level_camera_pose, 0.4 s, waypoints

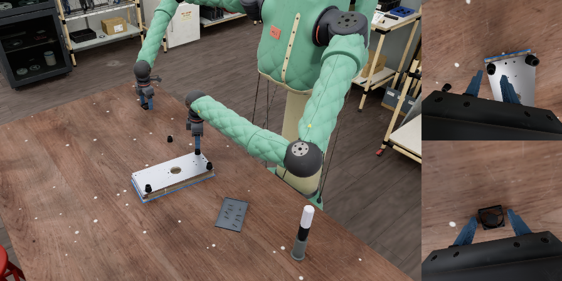R -344 1048 1634, 0 100 0, 65 0 -76, 68. L -56 960 1200, 0 100 0, 5 0 -100, 39. Base. Camera 1061, 0 62 78, 100 0 0
R414762659500600500565500424068 L486740550500600500505500400039 B500500500

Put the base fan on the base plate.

R414762659500600500565500424058
